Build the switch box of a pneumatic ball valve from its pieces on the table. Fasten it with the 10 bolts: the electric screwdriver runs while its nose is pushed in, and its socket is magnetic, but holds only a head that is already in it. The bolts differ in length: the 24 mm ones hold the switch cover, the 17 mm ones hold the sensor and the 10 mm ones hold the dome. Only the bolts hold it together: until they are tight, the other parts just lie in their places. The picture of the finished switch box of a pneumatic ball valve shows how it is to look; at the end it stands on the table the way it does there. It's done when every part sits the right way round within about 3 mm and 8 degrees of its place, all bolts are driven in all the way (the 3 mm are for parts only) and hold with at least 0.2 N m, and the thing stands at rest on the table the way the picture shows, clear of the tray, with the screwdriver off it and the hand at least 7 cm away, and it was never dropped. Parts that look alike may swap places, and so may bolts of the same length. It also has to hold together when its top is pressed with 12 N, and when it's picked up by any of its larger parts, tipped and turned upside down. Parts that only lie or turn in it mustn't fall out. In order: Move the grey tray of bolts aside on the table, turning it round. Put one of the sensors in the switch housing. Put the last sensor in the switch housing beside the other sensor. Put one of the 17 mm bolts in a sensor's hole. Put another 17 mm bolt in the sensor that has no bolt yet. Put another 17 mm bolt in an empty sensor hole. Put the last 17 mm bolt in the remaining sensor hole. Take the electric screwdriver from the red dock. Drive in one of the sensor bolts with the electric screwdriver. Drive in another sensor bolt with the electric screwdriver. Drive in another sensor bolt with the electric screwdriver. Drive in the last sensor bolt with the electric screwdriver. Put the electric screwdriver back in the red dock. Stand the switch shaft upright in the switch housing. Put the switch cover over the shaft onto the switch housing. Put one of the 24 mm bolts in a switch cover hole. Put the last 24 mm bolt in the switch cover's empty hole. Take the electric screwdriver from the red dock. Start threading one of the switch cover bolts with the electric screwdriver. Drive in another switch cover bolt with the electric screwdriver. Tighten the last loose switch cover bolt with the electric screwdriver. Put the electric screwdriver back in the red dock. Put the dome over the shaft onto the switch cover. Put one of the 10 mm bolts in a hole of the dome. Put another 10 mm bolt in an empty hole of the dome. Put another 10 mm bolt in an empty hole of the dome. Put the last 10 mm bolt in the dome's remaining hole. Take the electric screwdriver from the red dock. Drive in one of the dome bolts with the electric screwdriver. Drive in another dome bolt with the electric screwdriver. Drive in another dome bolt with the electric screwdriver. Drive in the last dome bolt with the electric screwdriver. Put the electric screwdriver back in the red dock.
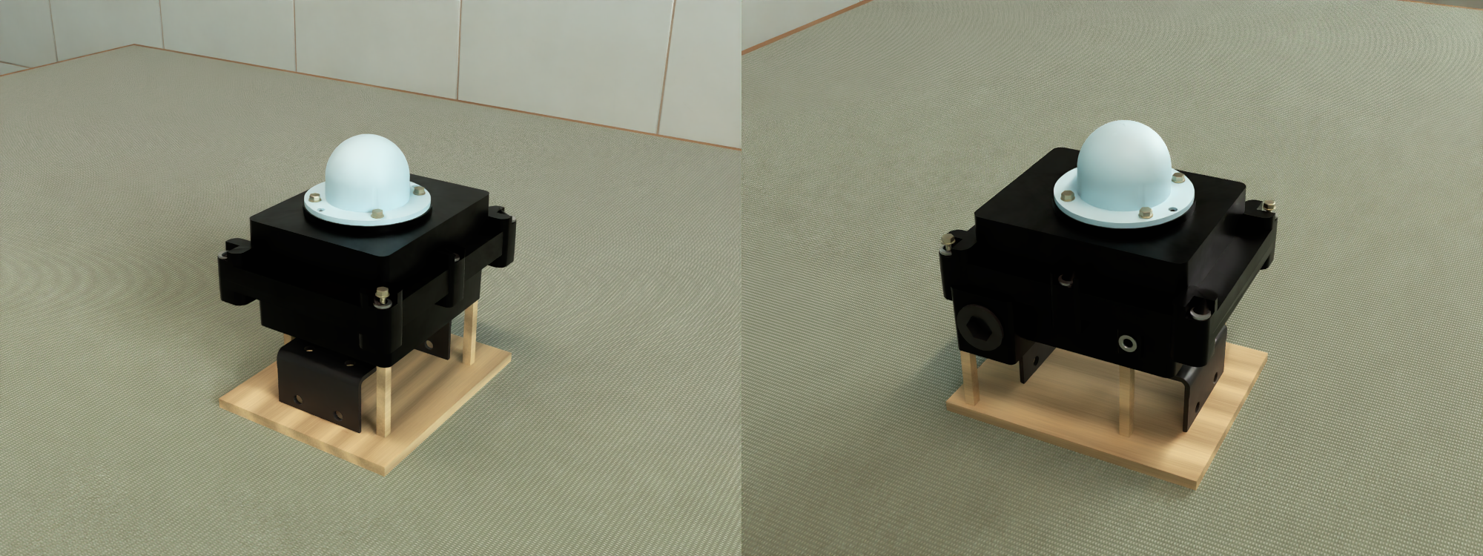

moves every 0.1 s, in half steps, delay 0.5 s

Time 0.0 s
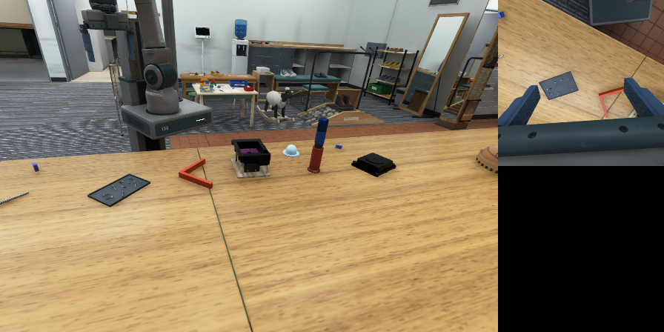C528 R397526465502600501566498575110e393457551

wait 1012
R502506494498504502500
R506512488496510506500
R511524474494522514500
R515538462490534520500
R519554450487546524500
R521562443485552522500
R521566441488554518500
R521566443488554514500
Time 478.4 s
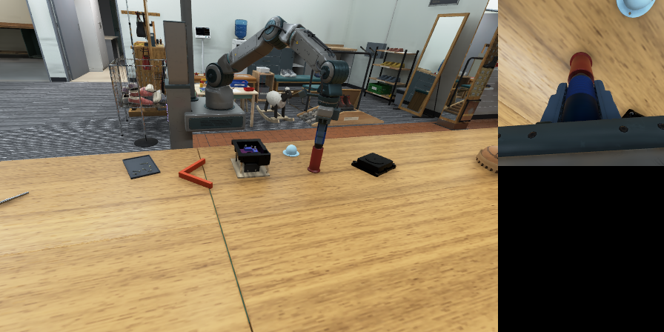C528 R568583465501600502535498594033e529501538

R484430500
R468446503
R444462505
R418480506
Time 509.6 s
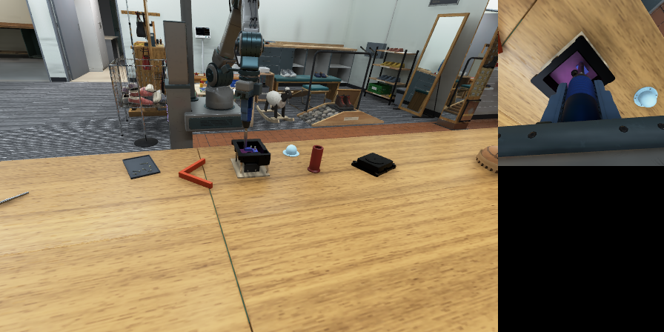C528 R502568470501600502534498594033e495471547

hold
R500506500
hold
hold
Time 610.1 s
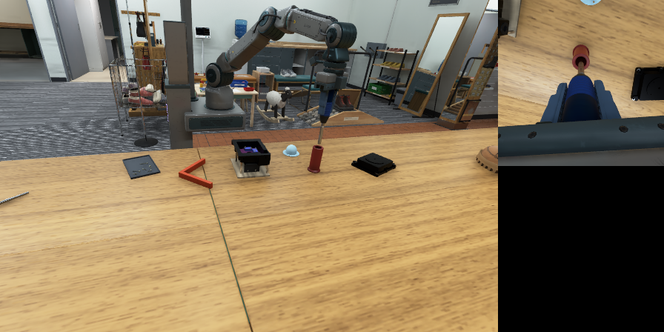C528 R568558465502600501576498565034e523494539

R500542502
R500546502
R500550502
R500548500
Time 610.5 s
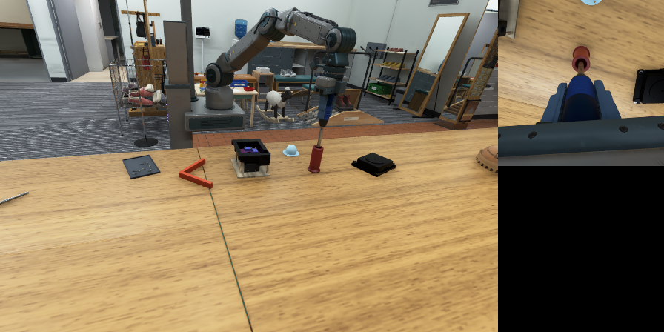C528 R569563465501600501576499565034e524495539

R500544500
R498530500
R498518500
R500508500
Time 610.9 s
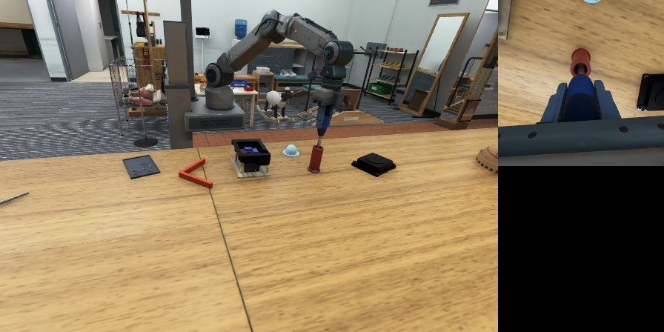C528 R569573465501600501576499565034e526497539

hold
hold
hold
hold
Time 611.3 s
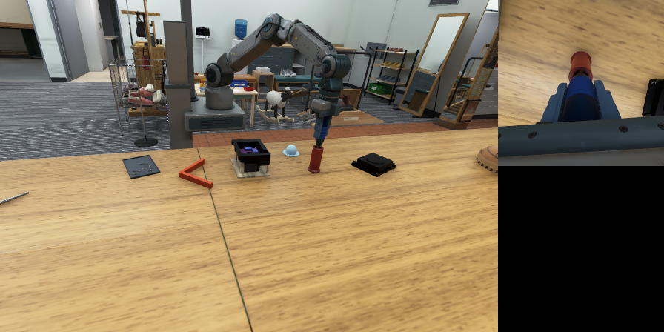C528 R568579465501600501576499565034e527499538

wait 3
R498500502
R498504502
R500508502
R500510500
R500508500
R498508500
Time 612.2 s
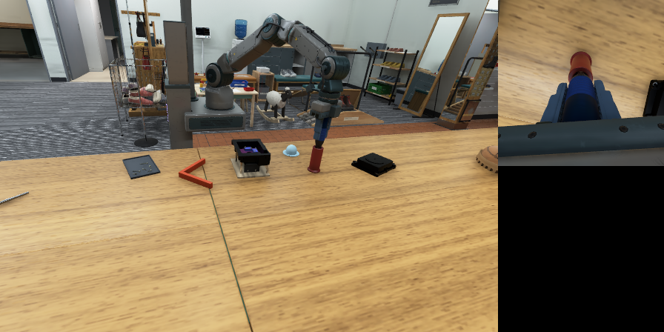C528 R569580465501600501576499565034e527499538

R500508500
R498510502
R498508502
R500498502
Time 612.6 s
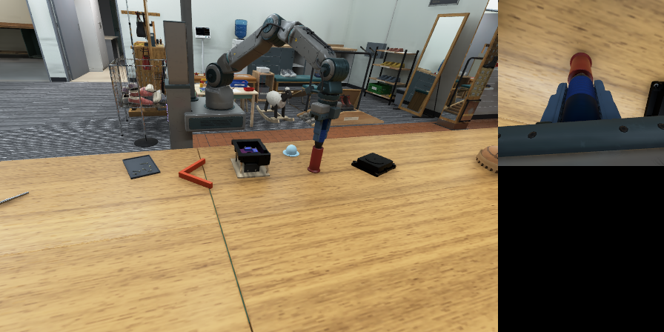C528 R568582465501600501576499565034e527500538

hold
hold
hold
hold
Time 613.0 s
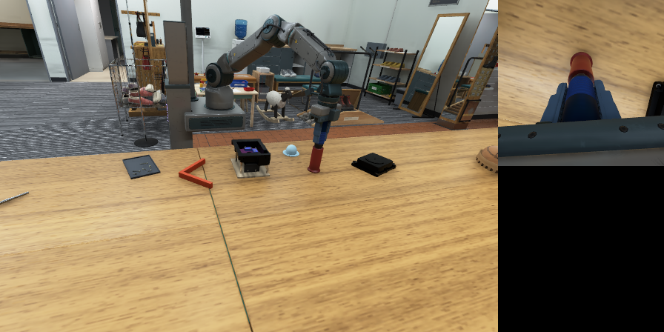C528 R569583465502600500576499565034e527500537

hold
hold
hold
hold
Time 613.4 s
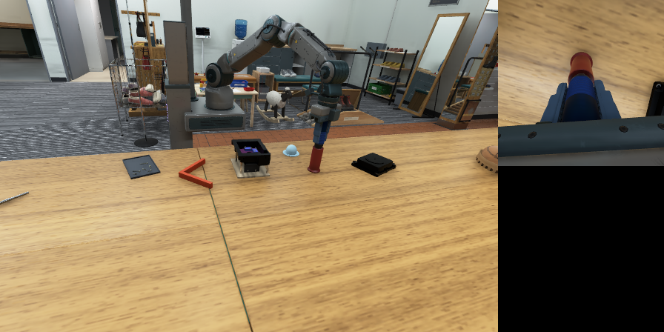C528 R569583465501600500576499565034e527500537

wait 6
R498500502502500500519
hold
R500500502
hold
hold
hold
hold
hold
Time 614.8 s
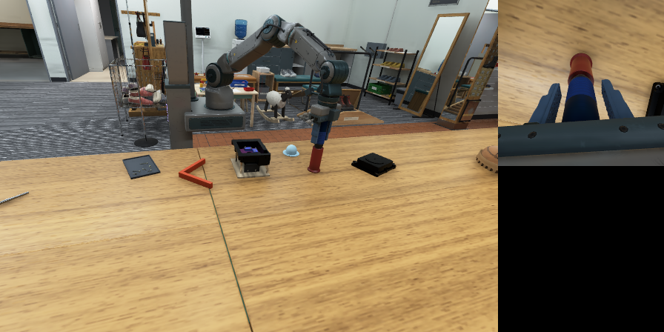C528 R569583465501600501576498565053e527500537

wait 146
R498496500
R498486500
R500472500
R502452498
R502434498
R500418498
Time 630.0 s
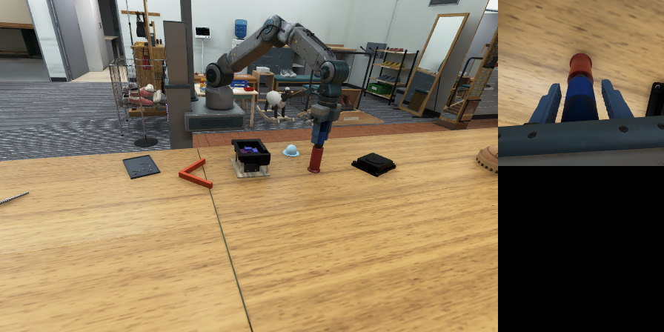C528 R568582465501600501576498565053e527500537

R498414498
R496422500
R496438502
R500458502
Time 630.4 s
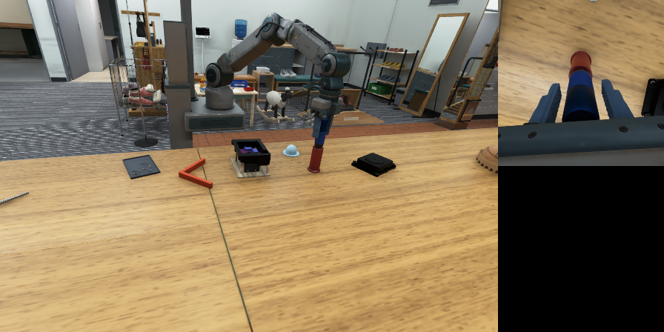C528 R569574465501600501576498565053e526498538

R502478500
R502492500
hold
hold
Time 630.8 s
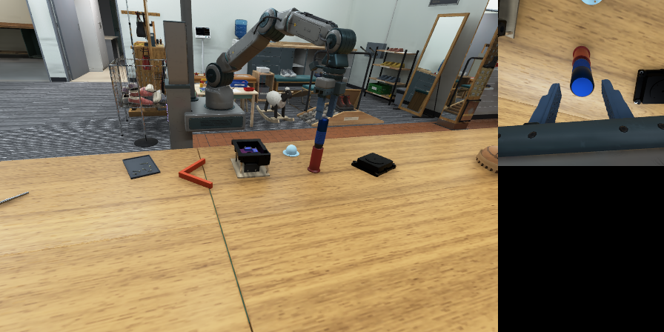C528 R568558465501600501576498565053e523494539

hold
hold
hold
hold
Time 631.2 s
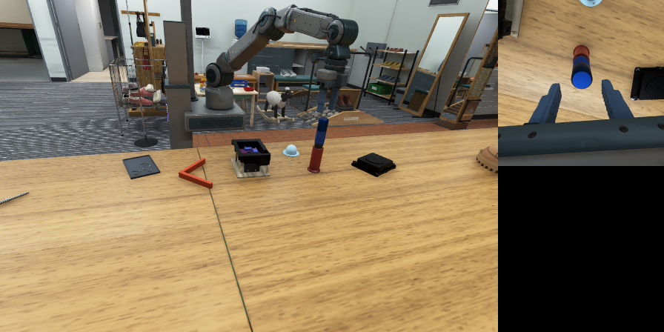C528 R568555465501600501576498565053e523494539

B498500500
B492500500
B483500500
B473500500
B464500500
B456500501
B449500501
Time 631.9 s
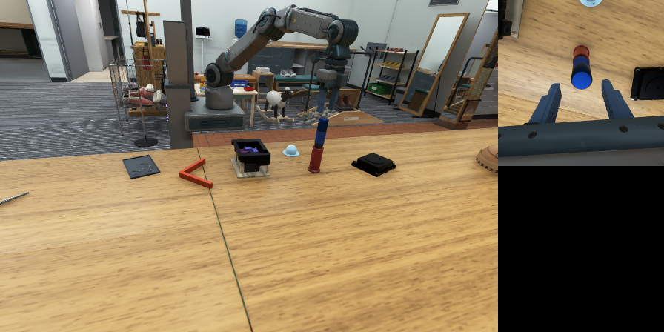C528 R567555465501600501576498565053e522494538

B442500501
B437500501
B432500501
R500500502 B429500501
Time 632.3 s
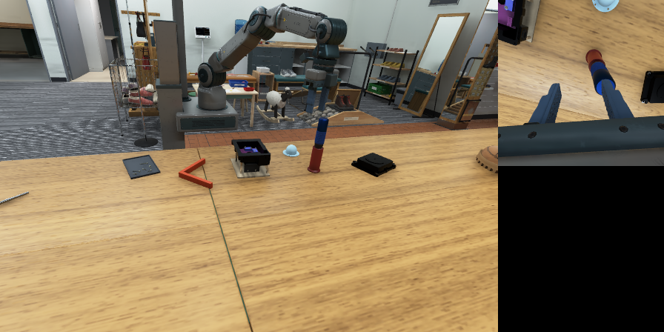C528 R552555460501600501576498565053e509494534

B426500501
B425500501
B425500501
B426500501
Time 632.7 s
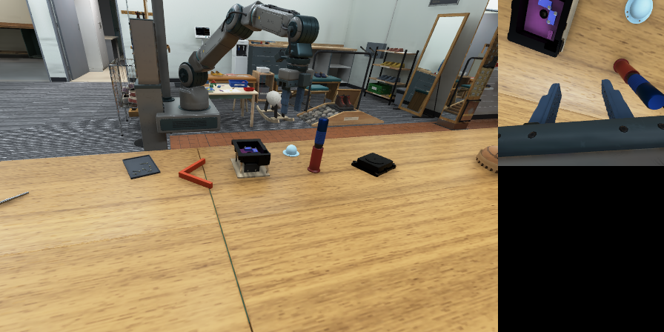C528 R531555454501600501576498565053e485494527

R502498500 B429500501
B433500501
R502500500 B438500501
B444500501
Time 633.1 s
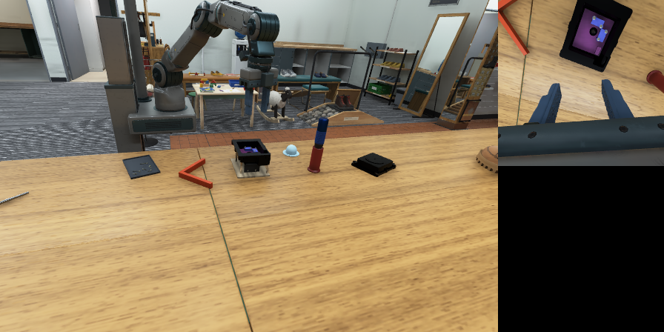C528 R502555445501600501576498565053e456494518

B451500501
R500500500 B458500501
B466500501
B475500500
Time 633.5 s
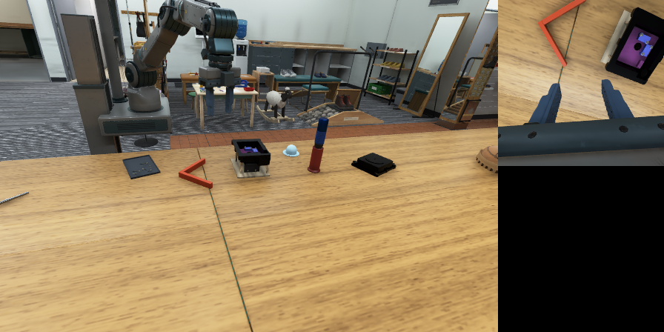C528 R474555436501600501576498565053e430494510

R500500500 B485500500
hold
hold
hold
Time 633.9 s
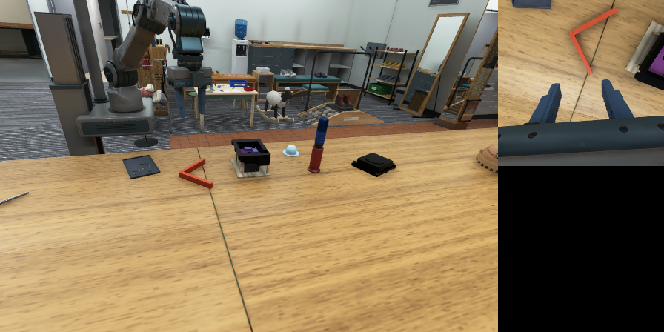C528 R459555432501600501575498566053e413494505

hold
hold
hold
hold
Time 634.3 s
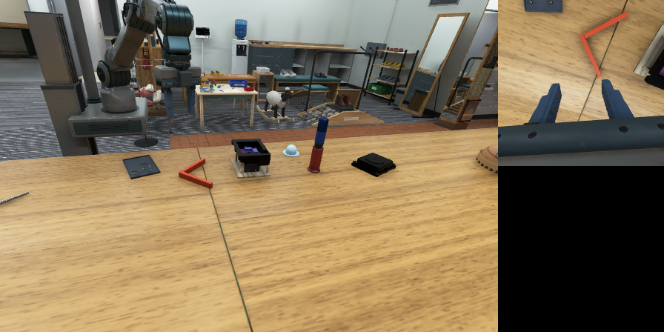C528 R456555431501600501575498566053e409494504

hold
hold
hold
hold
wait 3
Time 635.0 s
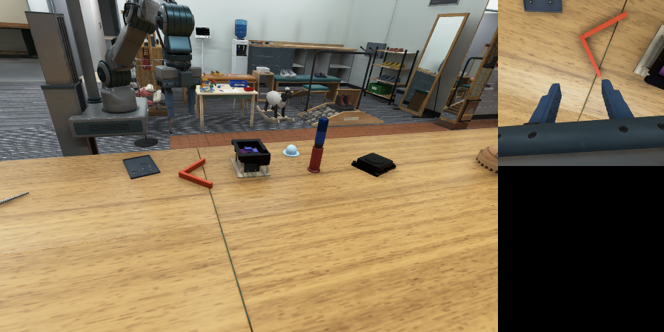C528 R456555431501600501575498566053e409494504

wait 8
R494500498500498502500
R486502496500494504500
R470508491500486506500
R452512487498478510500
R434516480498468514500
R421520476498462516500
R413524474500460518500
R411522472498458520500
